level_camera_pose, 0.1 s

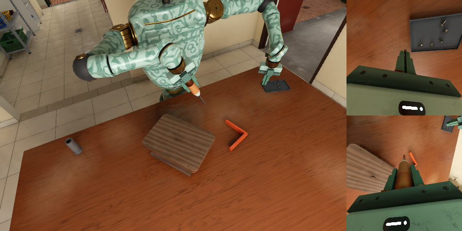R 19 529 620, 39 91 16, 84 -42 34, 34. L 457 773 881, -7 100 -1, 95 7 -30, 2. Base. Camera 840, -9 75 65, 99 11 0
R505632405539591516584458534034 L614693470493600499595507470002 B500500500

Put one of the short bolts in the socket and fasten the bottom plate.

R505632405539591516584458534024 L603690463484599495599516504004
